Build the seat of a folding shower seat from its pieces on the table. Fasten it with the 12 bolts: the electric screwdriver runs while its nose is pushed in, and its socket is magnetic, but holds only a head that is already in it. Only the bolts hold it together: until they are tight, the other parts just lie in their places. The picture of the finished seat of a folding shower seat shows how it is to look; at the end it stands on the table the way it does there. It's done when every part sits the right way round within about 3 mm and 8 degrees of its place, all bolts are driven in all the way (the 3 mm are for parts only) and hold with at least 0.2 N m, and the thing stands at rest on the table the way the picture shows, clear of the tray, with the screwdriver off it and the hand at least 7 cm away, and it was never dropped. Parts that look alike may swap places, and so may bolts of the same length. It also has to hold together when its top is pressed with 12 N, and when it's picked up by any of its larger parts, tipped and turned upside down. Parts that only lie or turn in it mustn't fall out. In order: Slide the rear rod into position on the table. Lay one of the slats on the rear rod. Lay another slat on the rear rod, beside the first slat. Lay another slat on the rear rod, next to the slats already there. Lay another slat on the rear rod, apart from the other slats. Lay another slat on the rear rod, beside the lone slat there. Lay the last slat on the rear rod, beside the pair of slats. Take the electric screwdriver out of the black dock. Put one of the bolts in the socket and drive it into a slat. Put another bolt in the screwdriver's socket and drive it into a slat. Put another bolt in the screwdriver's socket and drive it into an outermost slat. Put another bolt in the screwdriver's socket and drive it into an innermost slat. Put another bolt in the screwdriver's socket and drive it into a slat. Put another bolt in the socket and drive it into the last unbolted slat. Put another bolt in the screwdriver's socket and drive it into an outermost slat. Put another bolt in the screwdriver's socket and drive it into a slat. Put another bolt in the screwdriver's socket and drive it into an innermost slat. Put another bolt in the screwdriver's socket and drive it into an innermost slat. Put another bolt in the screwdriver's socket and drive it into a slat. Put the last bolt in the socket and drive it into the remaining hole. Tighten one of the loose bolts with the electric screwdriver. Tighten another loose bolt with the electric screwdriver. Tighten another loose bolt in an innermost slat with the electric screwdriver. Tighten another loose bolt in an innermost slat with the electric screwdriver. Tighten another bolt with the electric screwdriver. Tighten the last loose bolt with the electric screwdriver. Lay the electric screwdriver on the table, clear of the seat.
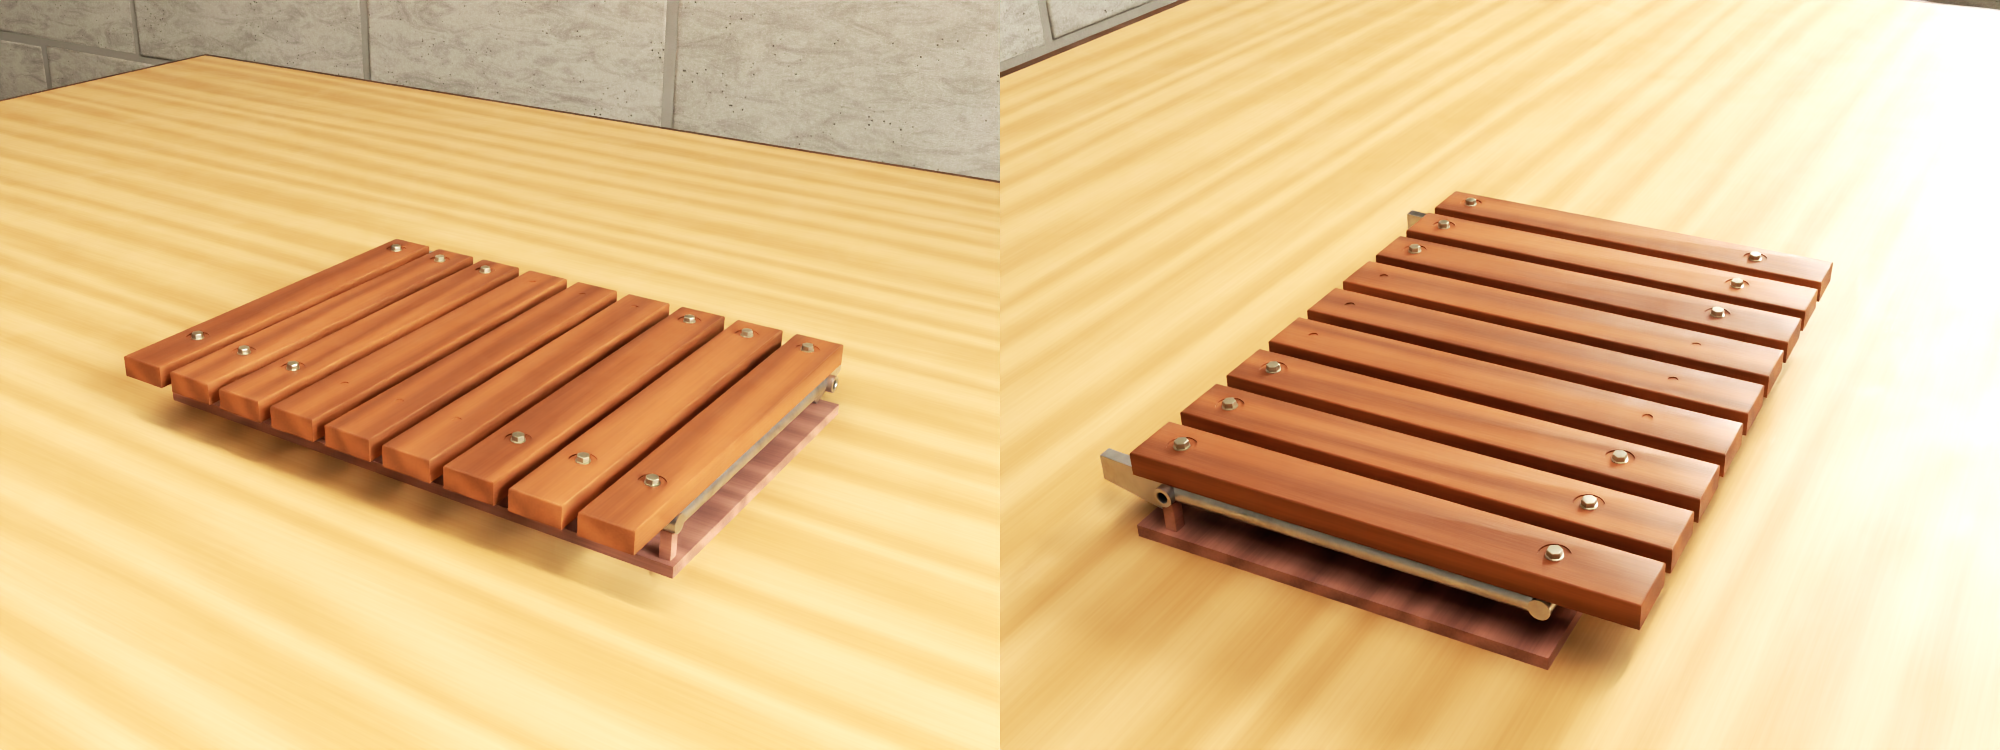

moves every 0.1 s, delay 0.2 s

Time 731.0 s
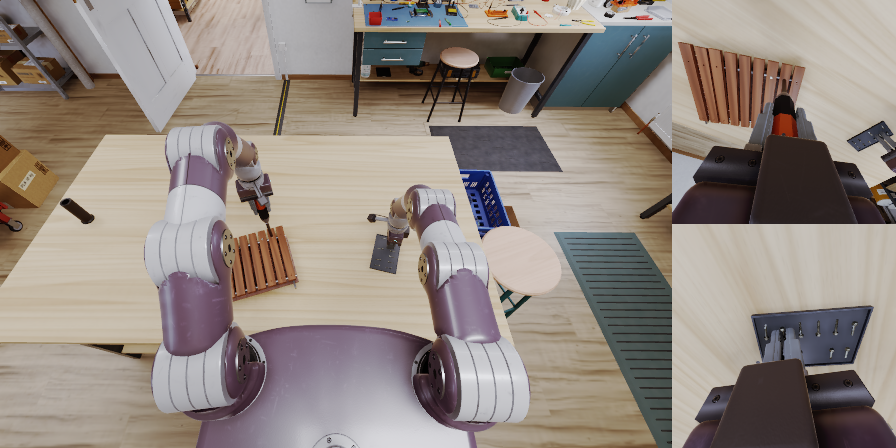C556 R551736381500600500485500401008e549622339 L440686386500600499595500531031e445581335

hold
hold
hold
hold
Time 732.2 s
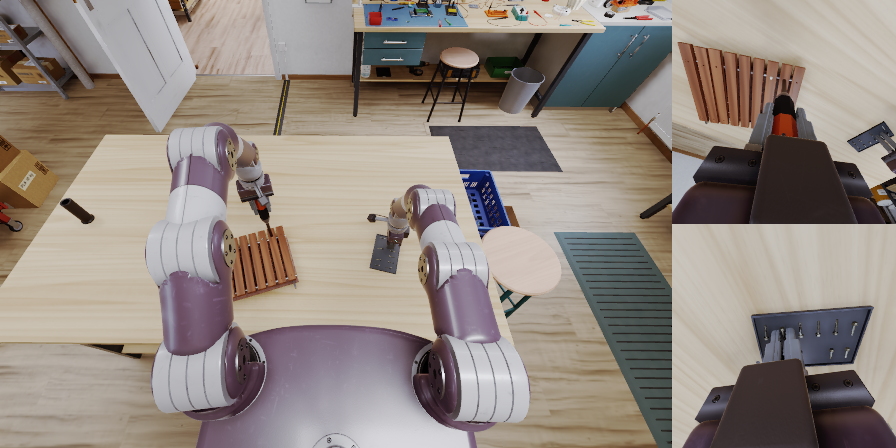C556 R551736381500600500485500401008e549622339 L440686386500600499595501531031e445582335

hold
hold
hold
hold
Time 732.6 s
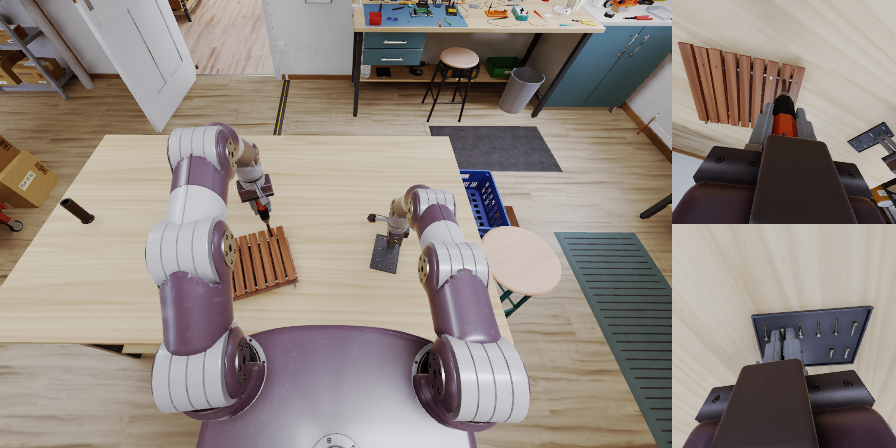C556 R551736381500600500485500401008e549622339 L441686386499600499595501531031e445582335

hold
hold
hold
hold
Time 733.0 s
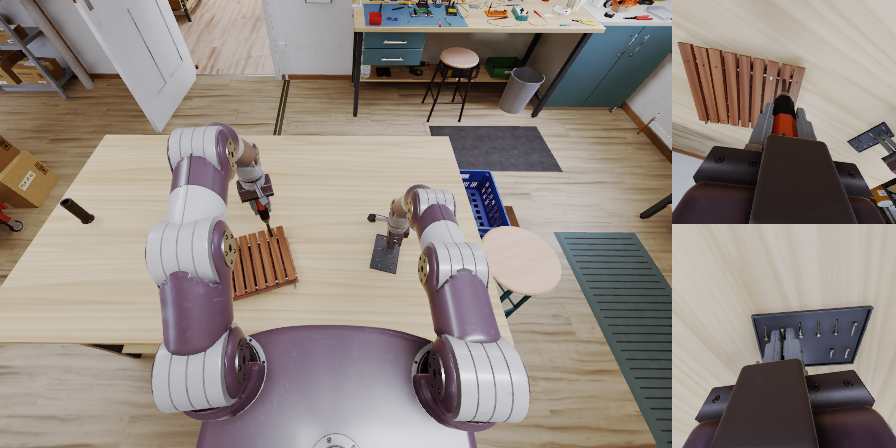C556 R551736381500600500485500401008e549622339 L441686386499600499595501531031e445582335

hold
hold
L500502498
R500500500500500500492 L500503498
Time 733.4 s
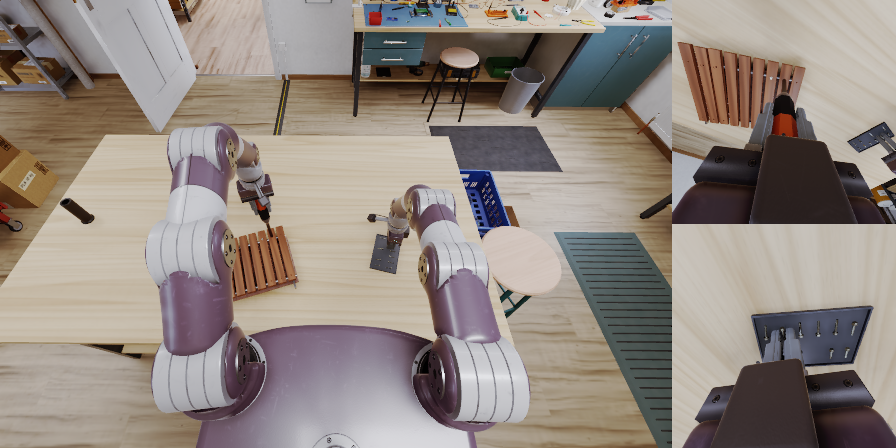C556 R551736381500600500485500401008e549622339 L441686386499600499595501531031e445582335

hold
hold
hold
L500503498
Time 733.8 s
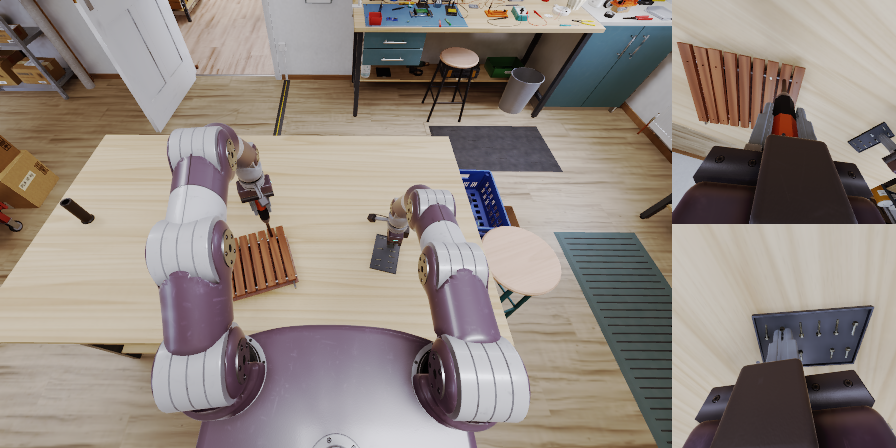C556 R551736381500600500485500401001e549623339 L440687386499600499595501531031e445582336

hold
hold
R500498499
R499496499
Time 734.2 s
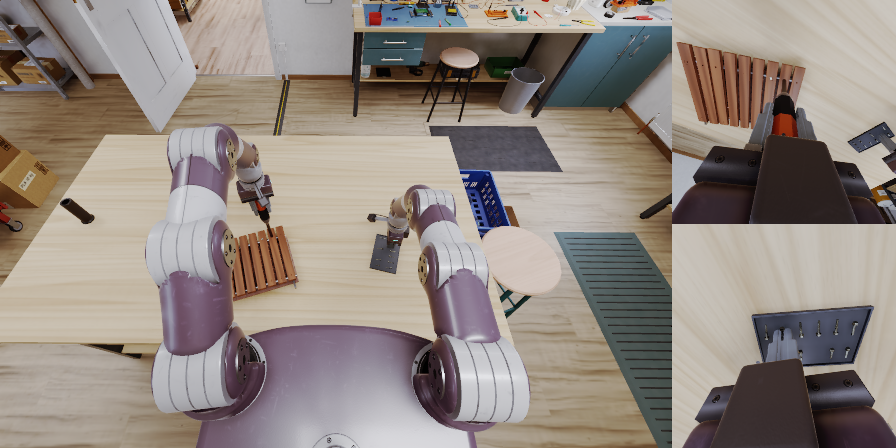C556 R551736381500600500485500401002e549623339 L440687386500600499595501531031e445582336

R499490499
R500484499
R500479499
R500477499
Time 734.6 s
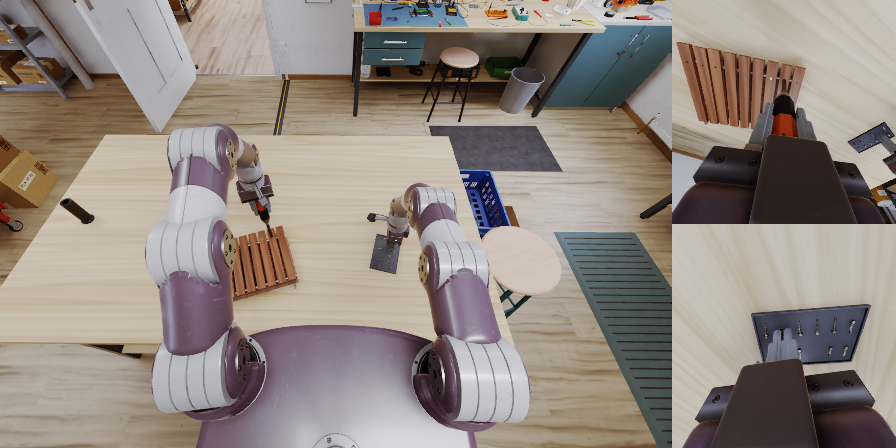C556 R550733381500600500485500401002e549618340 L440687386500600499595501531031e445582335

R500480499
R500486499
R500493500
hold
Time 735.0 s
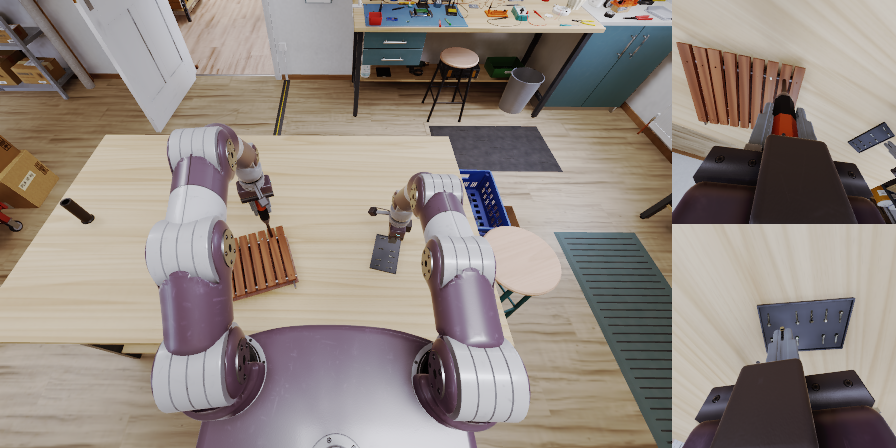C556 R550725381500600500485500401002e549611340 L440687386500600499595501531031e445582335

R500499499
hold
hold
hold
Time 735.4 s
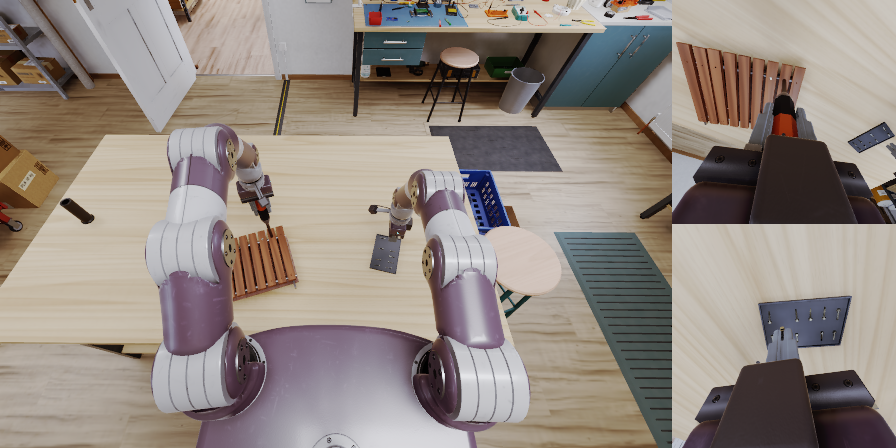C556 R550723381500600499485500401002e549610340 L440687386500600499595501531031e445582335

hold
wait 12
Re500506496
hold
Re500507493
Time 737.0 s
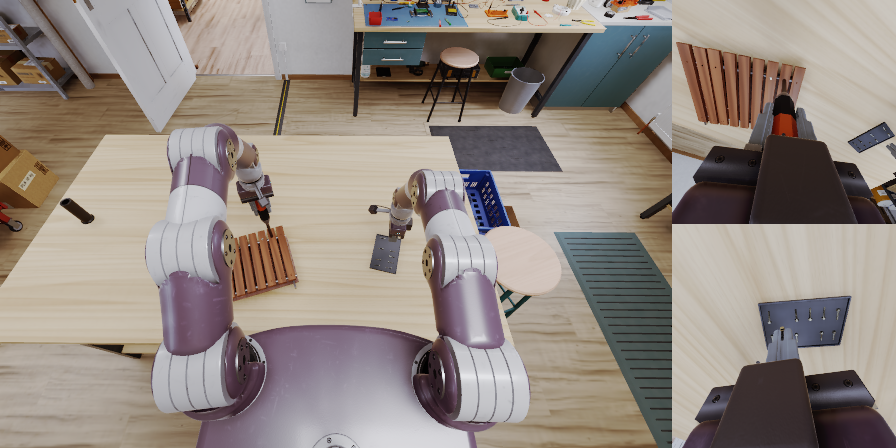C556 R550723381500600500485500401002e549610339 L440687386500600499595501531031e445582335

Re500509491 Le500501504
R500495499
R500489500 L501500499
R500483498 L501499499
